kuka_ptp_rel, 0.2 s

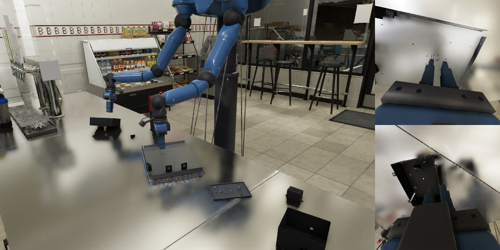R joints 34 26 64 20 -83 17, 564 -450 98, 28 22 -93, -73 -58 -36, 20. L joints -1 29 56 0 -85 155, 600 210 67, 0 1 -100, -44 -90 -1, 20. Torso joints 752. Base. Camera 1244 1167 597, -61 -71 -35, -75 66 -3

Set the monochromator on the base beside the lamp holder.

R: PTP_REL {A1 -0.48, A2 0.50, A3 -2.58, A4 0.05, A5 2.12, A6 -0.26}
